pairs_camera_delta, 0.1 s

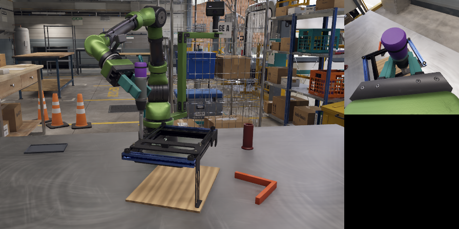R -87 -64 925, 68 66 -34, -56 16 -81, 36. Camera 431, 0 -97 -22

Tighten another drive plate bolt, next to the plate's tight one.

position x=+0 y=-5 z=-1 rotation rx=-0.1 ry=+0.0 rz=-0.1 grip=-9
